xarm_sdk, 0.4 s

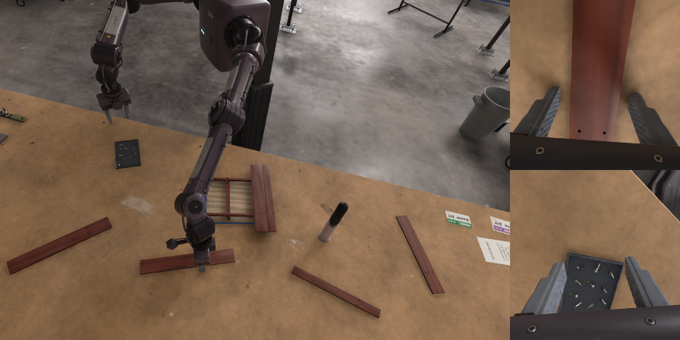R 531 18 110, 0 0 -100, -100 -9 0, 60. L 445 679 12, 0 0 -100, -30 -95 0, 70. Base. Camera 607 1093 1038, -38 -51 -77, -87 47 12
right.set_servo_cartesian([531.0, 18.1, 109.8, -179.7, 0.0, -84.6])
right.set_gripper_position(464)
left.set_servo_cartesian([445.0, 679.1, 12.1, -179.8, 0.0, -17.6])
left.set_gripper_position(540)
base.move(0.0, 0.0, 0.0)

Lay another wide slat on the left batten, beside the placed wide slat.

right.set_servo_cartesian([531.0, 18.2, 109.8, -179.7, 0.0, -84.6])
left.set_servo_cartesian([444.1, 678.8, 10.4, -179.3, 0.1, -17.6])
left.set_gripper_position(316)
base.move(0.0, -0.1, 0.0)
